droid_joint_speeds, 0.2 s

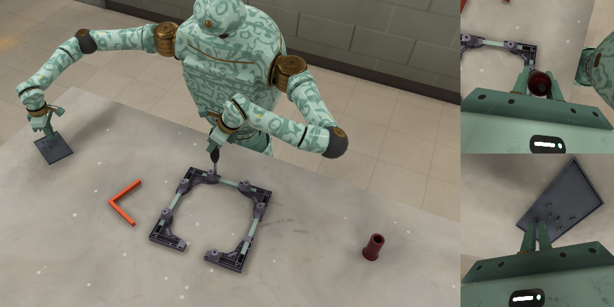R joints 100 71 -93 72 -119 97 -149, 531 -551 29, -1 1 -100, 86 51 0, 8. L joints 99 48 -68 129 130 -97 21, 421 100 174, 0 -43 -90, -100 0 0, 32. Torso joints 183. Base. Camera 1201 548 1134, -60 -30 -74, -44 90 0

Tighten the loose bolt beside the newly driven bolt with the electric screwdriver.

[0.00, 0.00, 0.00, 0.00, 0.00, 0.00, 0.00, 0.92, 0.00, 0.00, 0.00, 0.00, 0.00, 0.00, 0.00, 0.80, 0.000, 0.000, 0.000, 0.00]
